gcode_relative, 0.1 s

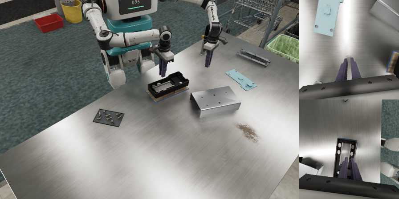R 474 16 891, 0 -1 -100, -100 -8 0, 11. L 430 384 813, 7 -4 -100, 46 -89 6, 13. Base. Camera 1407 -530 1745, -64 32 -70, 44 90 1

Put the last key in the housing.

T1 G91 G1 X0.7 Y2.3 Z2.0 A0.8 B-0.1 C1.0 S16.7
T2 G91 G1 X4.2 Y-15.8 Z5.2 A-1.2 B-3.7 C-5.8 S6.4
